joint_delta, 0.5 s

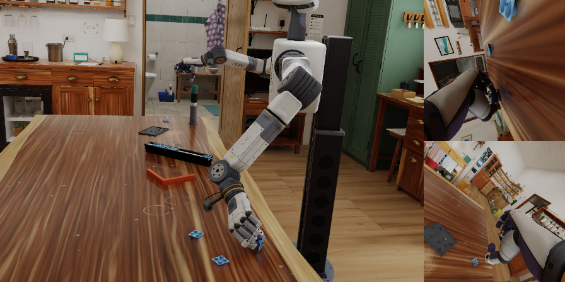R joints 19 74 -14 125 32 -58 44, 561 -380 270, 46 -14 -88, 89 3 46, 26, tips 16 19 106, 17 76 107, 6 44 74, -10 40 66, -21 39 60. L joints 85 90 -138 81 41 -76 76, 163 779 18, -77 24 -60, -30 -96 0, 0, tips 18 -37 106, 19 -56 107, 7 -45 66, -10 -42 59, -22 -41 53. Torso joints 670. Base. Camera 229 1787 574, 7 -96 -28, -99 -9 5

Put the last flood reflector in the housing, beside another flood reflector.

R499500500501500500500501t500501500m500500499r500501500l500500500 L489487493488510513511500t501496498i500503498m500500500r500500500l501500499 B500500500
